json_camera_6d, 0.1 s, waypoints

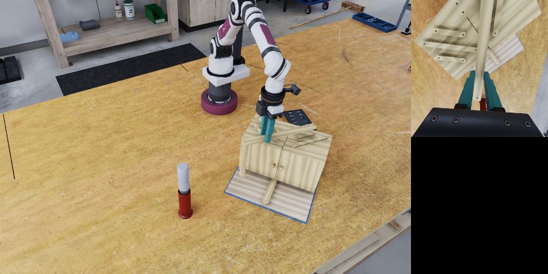R 192 -3 1006, -1 75 66, 34 62 -71, 20. Camera 880, 1 -74 -67
{"arm": {"position": [0.192, -0.003, 1.006], "rotation": [0.941, -0.218, 0.259, 0.338, 0.621, -0.707], "gripper": 0.020}}

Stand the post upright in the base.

{"arm": {"position": [0.202, 0.007, 0.995], "rotation": [0.845, -0.351, 0.405, 0.535, 0.559, -0.633], "gripper": 0.000}}
